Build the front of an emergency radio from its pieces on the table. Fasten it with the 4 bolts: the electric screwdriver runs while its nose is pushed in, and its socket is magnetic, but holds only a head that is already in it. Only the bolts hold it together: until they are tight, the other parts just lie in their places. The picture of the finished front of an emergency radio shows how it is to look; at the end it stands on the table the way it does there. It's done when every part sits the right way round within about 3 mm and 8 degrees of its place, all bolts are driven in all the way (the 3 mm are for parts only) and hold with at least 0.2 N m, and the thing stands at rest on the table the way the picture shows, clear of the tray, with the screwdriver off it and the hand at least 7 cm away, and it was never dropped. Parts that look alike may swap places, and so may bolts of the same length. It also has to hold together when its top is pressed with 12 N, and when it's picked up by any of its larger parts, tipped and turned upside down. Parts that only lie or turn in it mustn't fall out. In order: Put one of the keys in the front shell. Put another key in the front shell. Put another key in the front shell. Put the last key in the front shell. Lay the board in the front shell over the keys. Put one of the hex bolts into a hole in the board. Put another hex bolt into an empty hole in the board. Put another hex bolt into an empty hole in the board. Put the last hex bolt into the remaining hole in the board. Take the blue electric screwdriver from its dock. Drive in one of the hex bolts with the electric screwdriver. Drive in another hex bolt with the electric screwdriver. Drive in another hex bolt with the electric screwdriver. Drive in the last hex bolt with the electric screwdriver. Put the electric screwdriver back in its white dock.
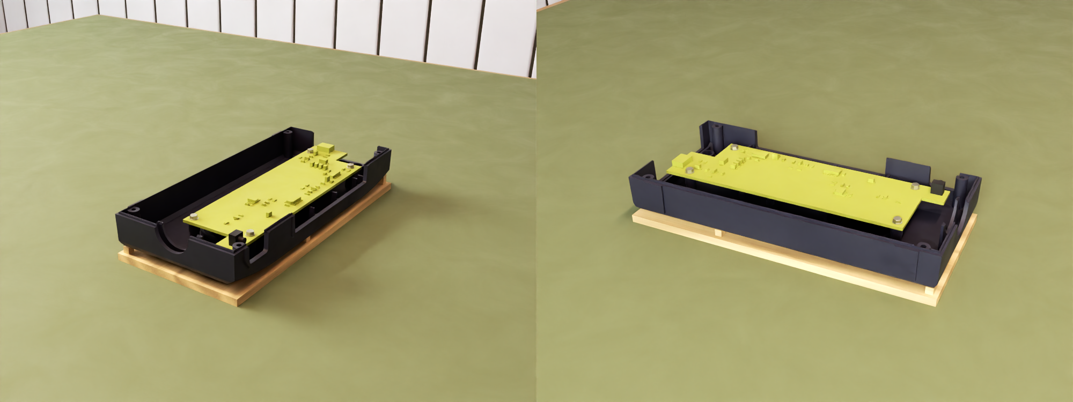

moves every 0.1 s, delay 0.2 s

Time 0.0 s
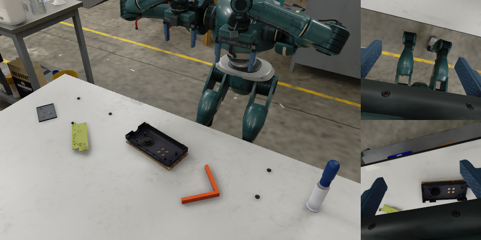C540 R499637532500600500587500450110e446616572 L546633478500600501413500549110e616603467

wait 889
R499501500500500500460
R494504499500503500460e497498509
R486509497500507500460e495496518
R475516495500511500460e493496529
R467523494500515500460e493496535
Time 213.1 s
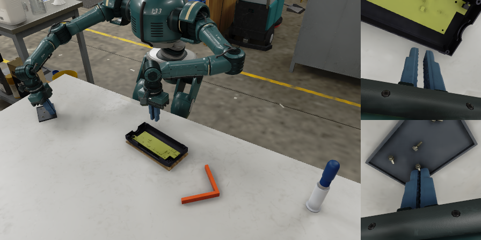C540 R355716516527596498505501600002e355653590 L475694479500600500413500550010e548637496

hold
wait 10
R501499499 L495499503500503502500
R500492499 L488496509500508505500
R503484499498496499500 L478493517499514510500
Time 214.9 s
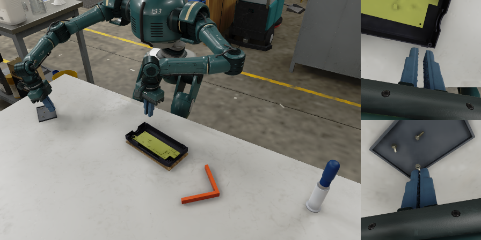C540 R357709516528596497495504600002e354650591 L464690487484599500429489570010e547638496

R521487499489468494500 L457484532491526519500
R523490500487466493500 L458485531490524518500
R524491500485464493500 L459488529489522517500e486504496
R525491499484463492500 L461491526489520516500
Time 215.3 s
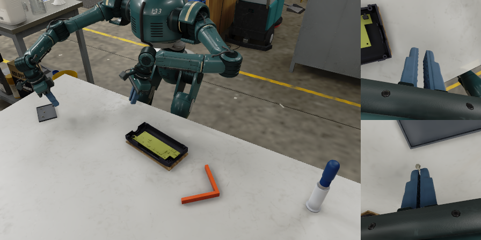C540 R365702515536593498454520587002e354650592 L445684500458591500465484592010e543641495

R525492498482463492500 L463495522489517514500
R525492498481463493500 L467503517491512510500
R525491499480463493500 L471510512494508507500
R525491500479463492500 L478514507497504504500
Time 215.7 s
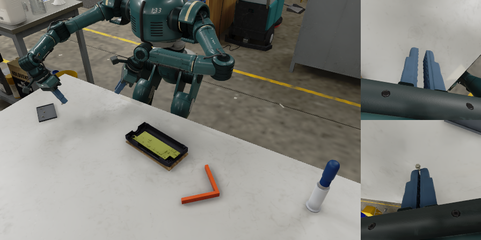C540 R376698515548588498421544543002e355651591 L429681511440580500494495600010e535644493

R526491499477464492500 L485512503
R526491499476465492500 L493508501
R526492500476466492500
R525491500475467492500 L500501500
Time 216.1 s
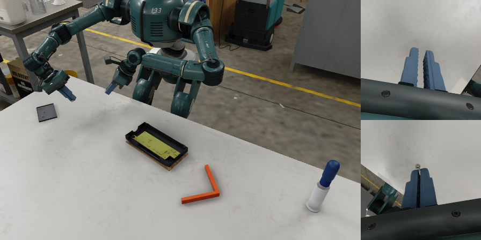C540 R387694515557582498419556482002e356654591 L420686514436577500500499600010e529648493

R526490499473467492500
R526491498473469493500
R526493498473471493500
R527495498473472492500
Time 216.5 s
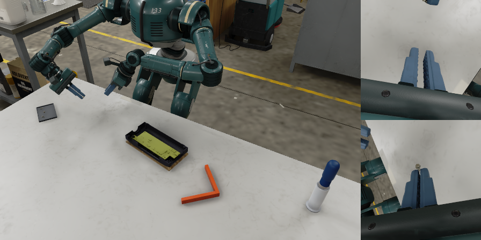C540 R398690515567575499448545428002e358658590 L420686514436577500500499600010e529648493

R527496499473474493500
R530501499476477494500
R531506499480482495500
R526509499488489496500
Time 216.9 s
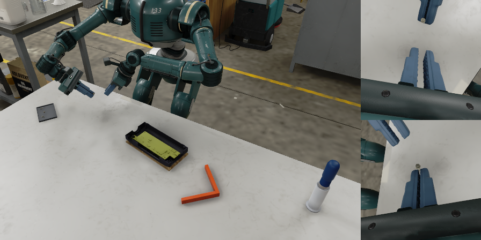C540 R410688515574567499486514402002e362663588 L420686514436577500500499600010e529648493

R518510500495496499500
R509507500
R503503501500500500500
hold
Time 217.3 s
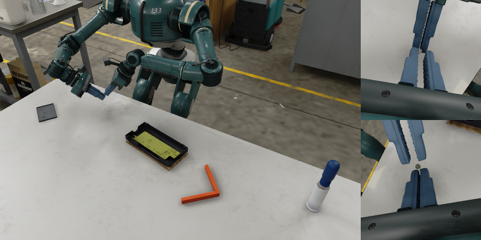C540 R419692514576564499500499400002e364667587 L420686514436577500500499600010e529648493

hold
hold
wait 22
L498501500
L496504499
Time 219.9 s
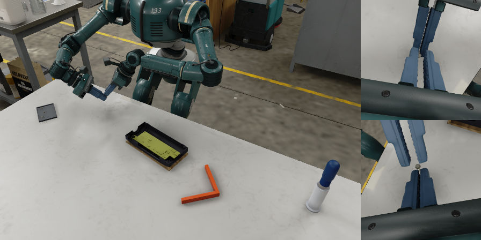C540 R420693514577564499500499400002e364667588 L420686514436577500500499600010e529648493

L496505499
L497505499
L498503500
L499501500500500500490
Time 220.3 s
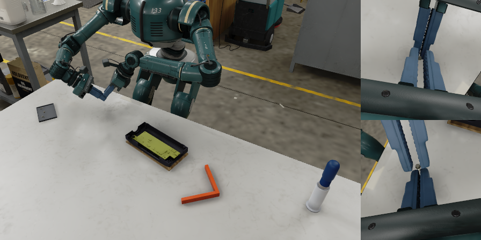C540 R420693514577564499500499400002e364667588 L419688514436577500500499600010e527649493

hold
L500500500
hold
hold
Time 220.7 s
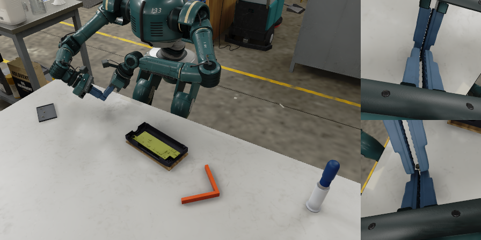C540 R420693514577564499500499400002e364667588 L418688514436577500500499600006e527649493

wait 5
R500500500500500500514
R500500500500500500508
hold
hold
hold
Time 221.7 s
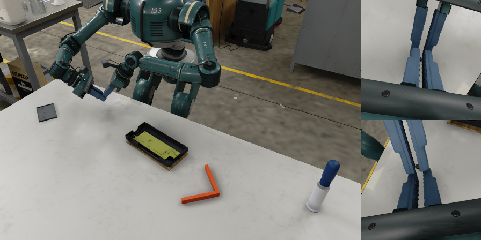C540 R420693514577564499500499400009e364667588 L418688514436577500500499600006e527649493

R497497500
R493494500
R494494500
R497498500
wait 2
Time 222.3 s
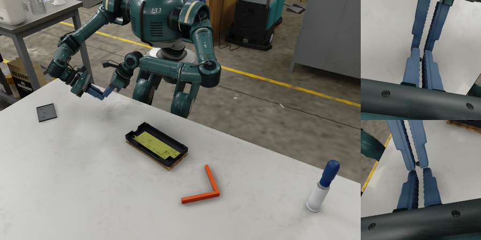C540 R418691515577564499500499400009e364666588 L418688514436577500500499600006e527649493

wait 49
R496497500501501500500 L504496499
R489492500502502501500 L510491498500499500500
R481490499507506502500 L518489493501496498500
R475492499513512503500 L524491487502493497500
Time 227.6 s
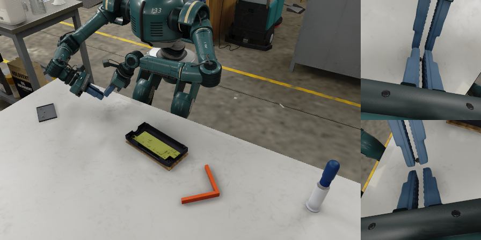C540 R416689514576565499498501400009e363665588 L420686513436577500499499600006e529648493

R472497499519518504500 L529493480503490496500
R474500499522521505500 L532496476504488495500
R475503499525525506500 L536500471504485494500
R475505498526527507500 L538503468504483493500
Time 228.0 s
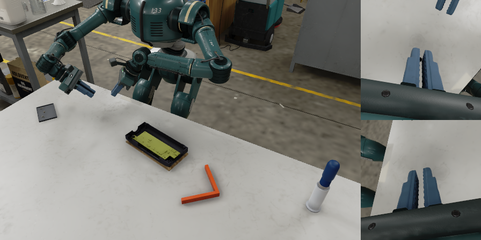C540 R405687514572569498475525407009e360660589 L432683505441580495485496599006e540644494

R474507497527529507500 L540505465503481493500
R474508497526531507500 L541507464503480494500
R473508497526533507500 L543509463503478495500
R473508497526534507500 L543508462502478495500
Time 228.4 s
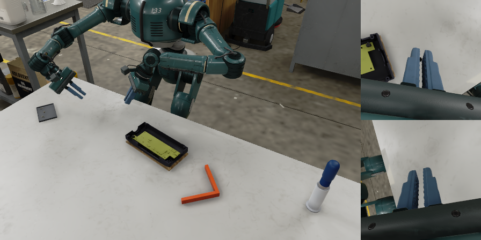C540 R394690513565576498438551441009e358656589 L449685491451586484459493591006e552641499

R474507497525535507500 L543507462501478495500
R474507497523535506500 L542506462500478496500
R473507497522536506500 L542506462499478497500
R473508498522537506500 L542507461499478498500
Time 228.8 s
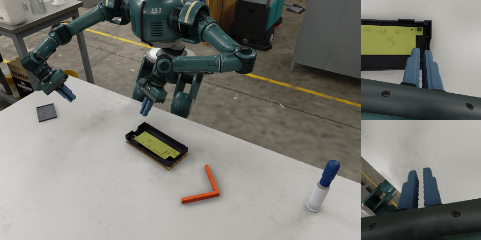C540 R383693511556583496417556500009e357652588 L467688474464589472431495573006e562640504

R474507498520537506500 L540508463498479498500
R473507498519538506500 L538509465498480499500
R473507498518538506500 L534511469497482500500
R473507498518539506500 L530514473497484500500
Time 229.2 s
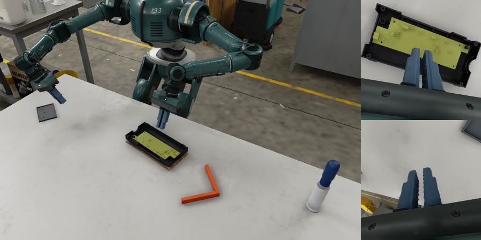C540 R371696510546588494430541559009e356649588 L485692458476589461412498548006e568639508

R475508498516539505500 L523518479497487500500
R475509497514538505500 L516521485498491500500
R475510498513538505500 L509521492499495500500
R476512498512537505500 L503519497
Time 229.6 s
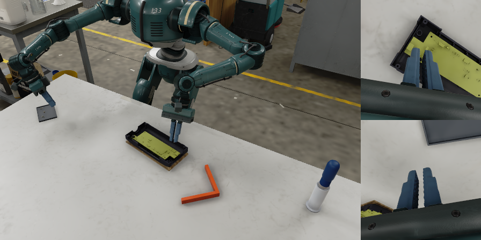C540 R359700509536593493473518595009e356647587 L495699449485587454405499530006e570640510

R478518498510533504500 L500512500
R481523498508529503500
R487523499505519502500
R495519499502508501500
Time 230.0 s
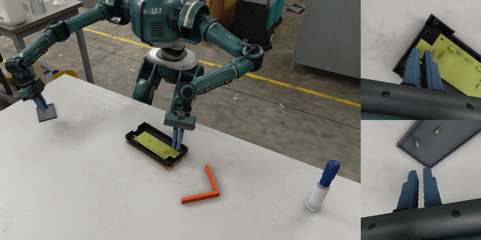C540 R349707508527596492522502598009e358647585 L496705448485587454404499529006e569641510

R499512499500502501500
R500505500
hold
hold
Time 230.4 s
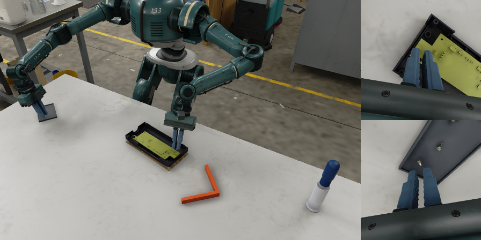C540 R348713508525596492529501596009e359650584 L496704448485587454404499529006e569641510

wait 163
R499502501 L499503500
R499506503500499500500 L498507500501500499500
R499508503 L498508500502500499500
R500508501500499500500 L498504500
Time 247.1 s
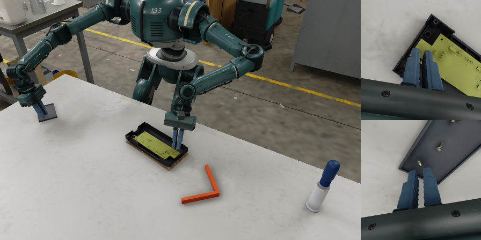C540 R348713509525596491529501596009e359650584 L496705448485587454404499529006e568642509

R500505500
R501502500
R500501500500500500491
hold
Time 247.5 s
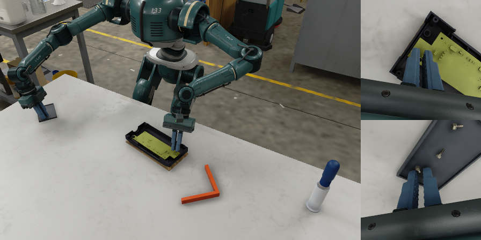C540 R348716509525596492528501596009e359651584 L495707448486588455404499529006e568642509

hold
hold
hold
hold
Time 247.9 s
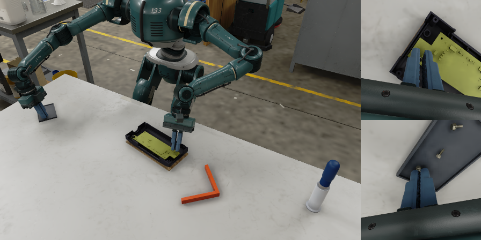C540 R348716509525596492528501596002e359651584 L495707448486588455404499529006e568642509

hold
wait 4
Le501508502
hold
hold
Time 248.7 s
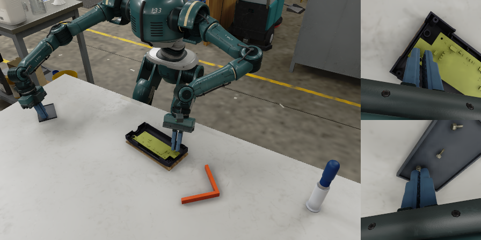C540 R348716509525596492528501596002e359651584 L495707448486588455404499529006e568643509

hold
hold
hold
hold
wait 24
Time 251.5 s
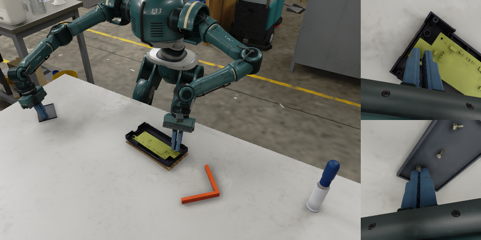C540 R348716509525596492528501596002e359651584 L495707448486588455404499529006e568644509

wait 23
L500500500501500499500
L500500500501500498500
L500500499501500498500
hold
hold
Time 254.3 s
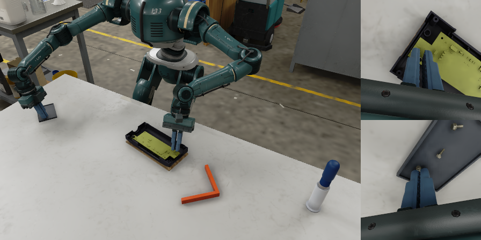C540 R348716509525596492528501596002e359651584 L495707448488589456404501529006e567645509

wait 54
L500500500500500501500
L500500501499500502500
hold
hold
